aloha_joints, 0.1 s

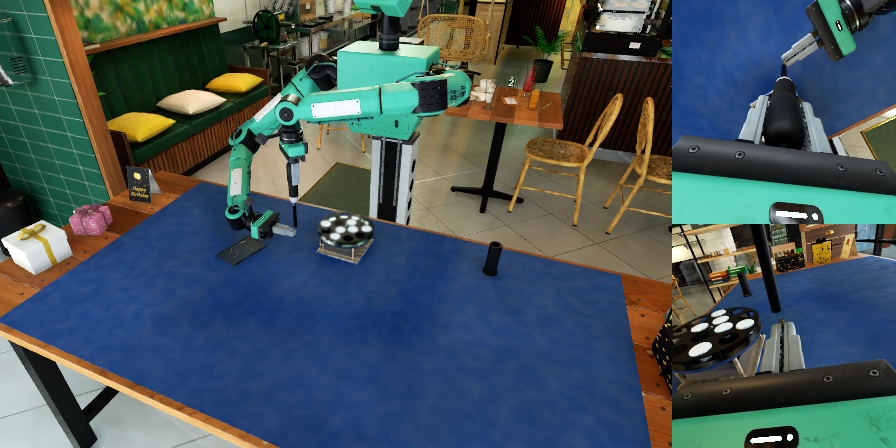R joints 41 40 -64 73 -25 62 -110, 596 -127 123, -1 100 -3, 100 1 0, 2. L joints 102 2 -101 77 -76 82 29, 591 -110 321, 0 -1 -100, -70 -71 0, 35. Torso joints 698. Base. Camera 1598 478 915, -76 -34 -55, -40 91 0
[1.779, 0.027, -1.763, 1.351, -1.331, 1.427, 0.509, 0.31, 0.707, 0.693, -1.116, 1.270, -0.433, 1.076, -1.920, 0.02, 0.698, 0.000, 0.000, 0.000]

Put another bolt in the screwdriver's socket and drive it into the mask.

[1.774, 0.019, -1.765, 1.339, -1.333, 1.426, 0.505, 0.00, 0.707, 0.693, -1.116, 1.270, -0.433, 1.076, -1.920, 0.00, 0.698, 0.000, 0.000, 0.000]
